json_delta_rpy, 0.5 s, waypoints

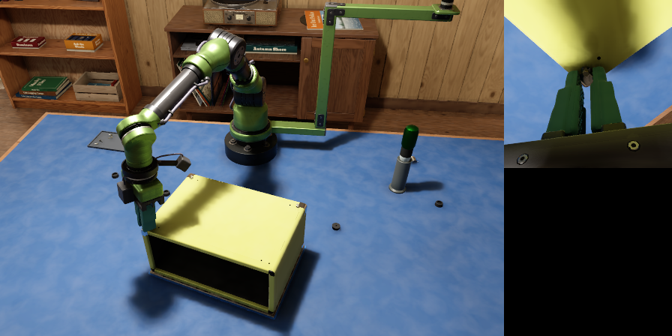R 518 -153 165, 6 -6 -100, 72 69 0, 12. Camera 1140 166 814, -78 -11 -61, -13 99 -1

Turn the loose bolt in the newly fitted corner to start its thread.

{"arm": {"position": {"x": 3.0, "y": 5.5, "z": -0.2}, "rotation": {"roll": 0.3, "pitch": 0.1, "yaw": 40.0}, "grip": 0.00}}
